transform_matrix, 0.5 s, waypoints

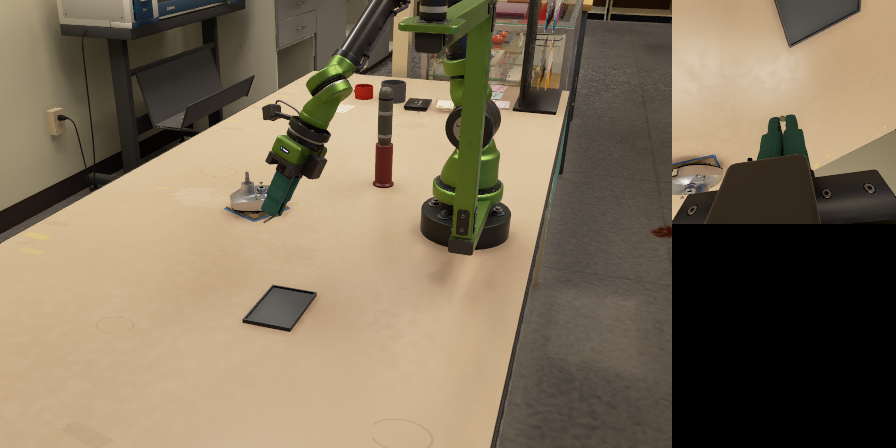R 278 273 120, 38 19 -90, 15 95 27, 6. Camera -180 1260 576, 30 -86 -41, -94 -33 0
matrix: -0.912 0.146 0.382 0.278 0.234 0.953 0.194 0.273 -0.336 0.267 -0.903 0.120; gripper: 0.006

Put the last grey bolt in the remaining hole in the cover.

matrix: -0.741 0.647 0.179 0.331 0.671 0.726 0.153 0.154 -0.031 0.233 -0.972 0.121; gripper: 0.004
